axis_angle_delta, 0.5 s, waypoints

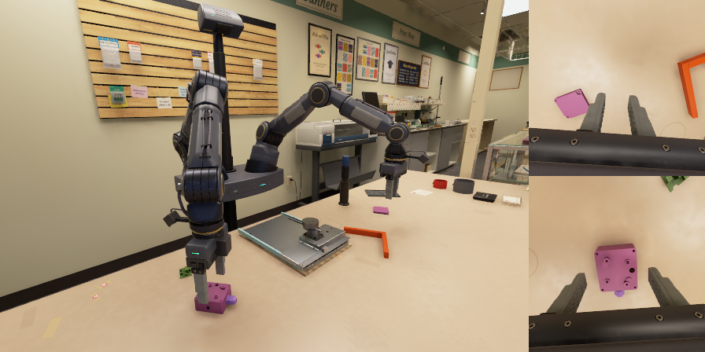R 559 -369 814, -1 -1 -100, -65 76 0, 82. L 617 320 874, -1 0 -100, 4 -100 0, 30. Base. Camera 995 -544 1163, -78 58 -24, 61 79 -4

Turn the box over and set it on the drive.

right position: 0.1 0.0 -2.6
left position: 0.0 0.0 0.0; rotation: -0.49 -0.72 0.49 0.3
base: 0.0 0.0 0.0
